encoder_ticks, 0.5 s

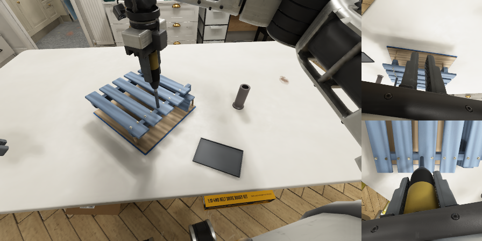R joints 100 15 -88 73 -83 97 9, 503 -43 222, 0 0 -100, 77 -64 0, 36. L joints 49 91 -45 121 108 -67 -32, 375 302 185, 25 -43 -87, 86 51 0, 12. Torso joints 349. Base. Head -15 49. Camera 115 -20 459, 64 -17 -75, -26 -97 0
3181,2214,1050,2878,1107,3155,2151,36,2611,3086,1534,3430,3277,1283,1687,12,349,0,0,2048,1877,2604

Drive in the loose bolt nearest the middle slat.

3187,2214,1054,2876,1112,3161,2150,20,2611,3088,1534,3431,3277,1284,1686,12,349,0,0,2048,1878,2604
